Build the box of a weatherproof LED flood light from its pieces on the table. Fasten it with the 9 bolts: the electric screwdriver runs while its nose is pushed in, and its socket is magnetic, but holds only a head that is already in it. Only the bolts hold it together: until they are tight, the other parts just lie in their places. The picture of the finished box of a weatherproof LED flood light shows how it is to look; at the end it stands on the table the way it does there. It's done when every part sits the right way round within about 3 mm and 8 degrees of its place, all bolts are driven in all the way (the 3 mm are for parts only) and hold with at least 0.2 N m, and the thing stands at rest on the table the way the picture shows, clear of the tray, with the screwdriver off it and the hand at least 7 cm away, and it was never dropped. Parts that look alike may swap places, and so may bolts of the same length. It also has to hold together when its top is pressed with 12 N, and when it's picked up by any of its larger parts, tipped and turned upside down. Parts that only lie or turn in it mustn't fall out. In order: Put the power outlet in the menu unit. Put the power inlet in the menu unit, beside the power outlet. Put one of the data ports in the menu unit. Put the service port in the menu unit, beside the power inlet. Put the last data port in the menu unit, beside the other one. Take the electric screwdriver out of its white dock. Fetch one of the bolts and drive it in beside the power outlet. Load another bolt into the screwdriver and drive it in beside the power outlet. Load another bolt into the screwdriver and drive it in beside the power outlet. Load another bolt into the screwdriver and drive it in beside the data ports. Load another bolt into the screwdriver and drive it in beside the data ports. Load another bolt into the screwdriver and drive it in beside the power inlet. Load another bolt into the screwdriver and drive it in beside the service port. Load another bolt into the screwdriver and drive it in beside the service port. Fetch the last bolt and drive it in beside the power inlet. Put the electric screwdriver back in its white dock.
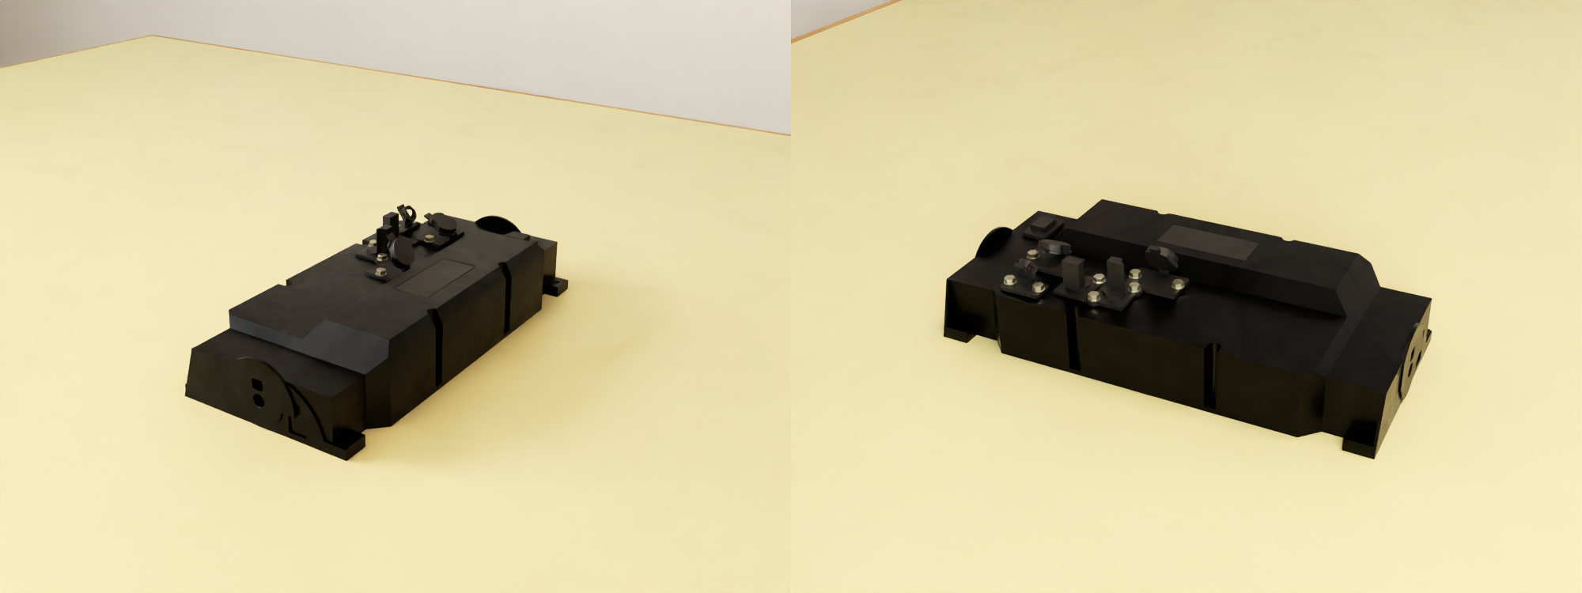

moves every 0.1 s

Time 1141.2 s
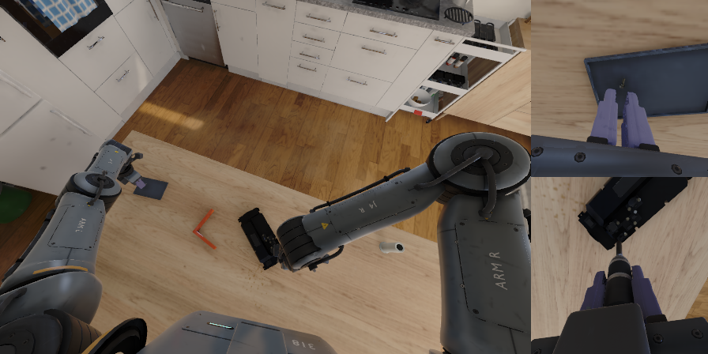C568 R520668251497600502501498600030e580565280 L347712326491598484586500448012e396607282 E510568

L501490500
L501493500
hold
hold
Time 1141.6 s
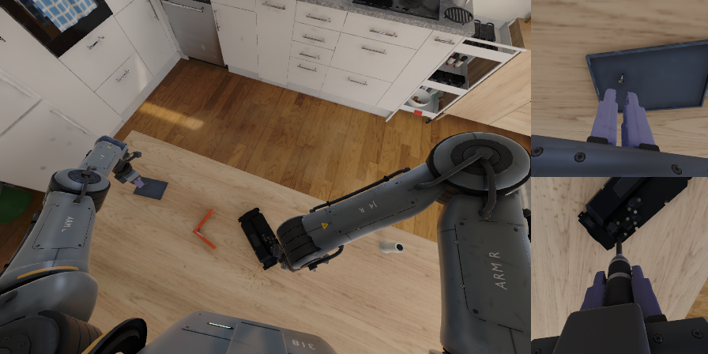C568 R520668251497600502501498600030e580565280 L347709326491598484586500448012e393603283 E510568

hold
hold
hold
hold
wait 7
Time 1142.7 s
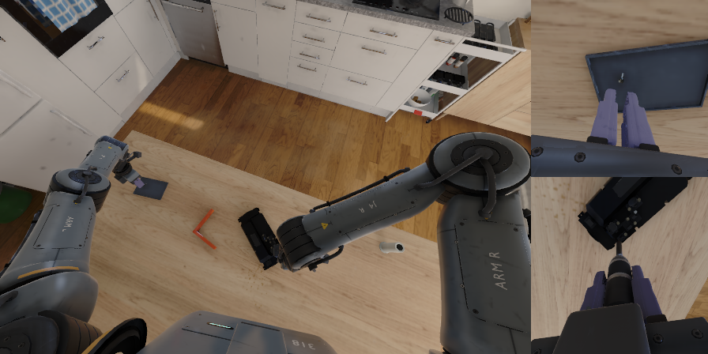C568 R520668251497600502501498600030e580565280 L347709326491598484586500448012e393603283 E510568

hold
hold
hold
hold
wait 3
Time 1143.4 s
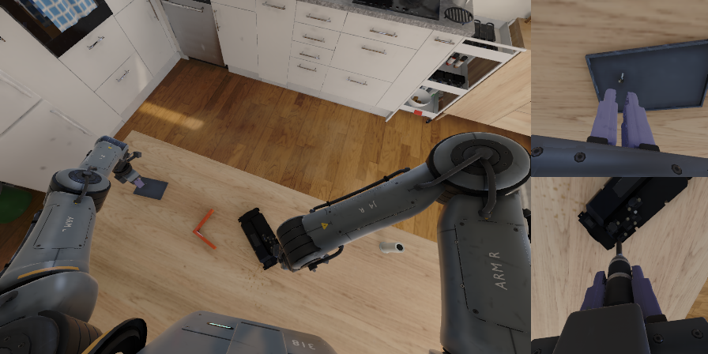C568 R520668251497600502501498600030e580565280 L347709326491598484586500448012e393603283 E510568

hold
hold
hold
hold
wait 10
